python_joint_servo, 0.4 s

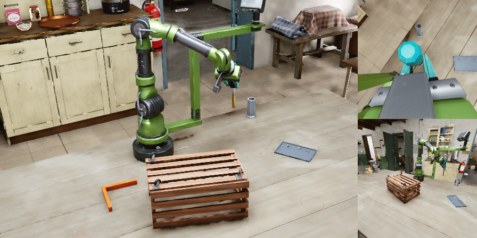R joints -22 -8 29 122 29 80 -125, 68 338 264, -45 51 -73, 75 67 0, 29. Camera 1514 -548 981, -81 36 -46, 42 90 -4
arm.servo_j([-0.380, -0.148, 0.508, 2.128, 0.506, 1.390, -2.184])
arm.gripper.move(0.029)

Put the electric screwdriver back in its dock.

arm.servo_j([-0.540, 0.156, 0.671, 1.896, 0.414, 1.252, -2.057])
arm.gripper.move(0.000)
